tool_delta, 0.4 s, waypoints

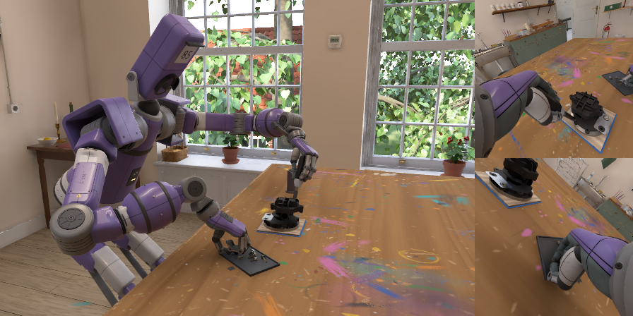R -18 497 955, 0 100 0, 100 0 -5, 0, tips 17 36 106, 18 58 108, 6 44 74, -10 40 66. L 205 349 1227, -23 92 -31, -66 9 74, 21, tips 14 -27 124, 24 -62 125, 7 -65 126, -10 -43 56. Base. Camera 1256, 0 22 97, 100 1 0

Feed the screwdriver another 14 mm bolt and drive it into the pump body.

R500500500500500500499t500500500i500500500m500500500r500500500 L496501501500499500485t503473490i499510497m499516493r500501500 B500500500
